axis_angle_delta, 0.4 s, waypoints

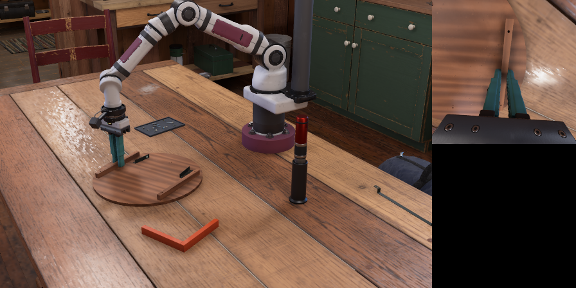R 478 -81 784, 0 1 -100, 43 -90 0, 10. Camera 964 1347 1509, -45 -79 -41, -86 50 -2

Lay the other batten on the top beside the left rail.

position: 0.0 0.0 -0.1; rotation: -0.59 -0.73 0.35 0.5; gripper: 2.3
